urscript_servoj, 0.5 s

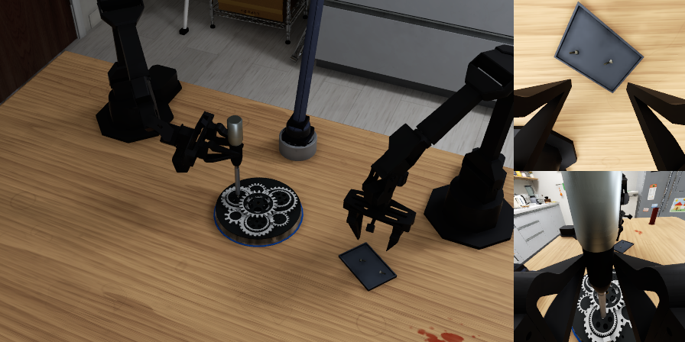R joints 44 6 123 103 57 51, 258 -50 186, -17 96 -20, 98 17 -2, 29. L joints 38 -5 129 0 56 -147, 282 295 62, 1 0 -100, -8 -100 0, 66. Camera 1323 502 1231, -66 -31 -68, -41 91 -1
servoj([0.7633, 0.1131, 2.1520, 1.7982, 0.9933, 0.8909]) # right
rq_move(141) # right
servoj([0.6690, -0.0918, 2.2496, -0.0013, 0.9756, -2.5571]) # left
rq_move(0) # left

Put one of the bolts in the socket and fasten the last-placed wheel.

servoj([0.7621, 0.1130, 2.1547, 1.7920, 0.9936, 0.8923]) # right
rq_move(159) # right
